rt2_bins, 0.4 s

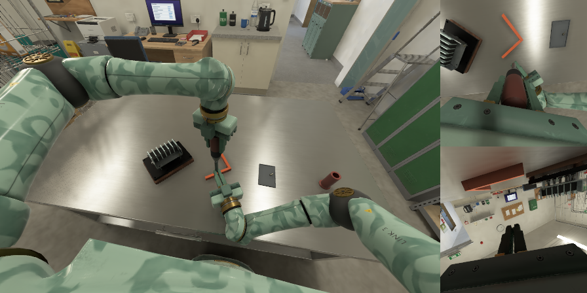R 424 75 114, 87 50 -1, -50 87 0, 5. L 430 80 271, 0 0 -100, -34 -94 0, 37. Base. Head 10 50. Camera 137 13 626, 63 11 -77, 17 -98 0

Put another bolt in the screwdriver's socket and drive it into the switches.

0 128 128 128 128 128 128 240 128 128 131 128 128 128 192 128 128 128 128 128
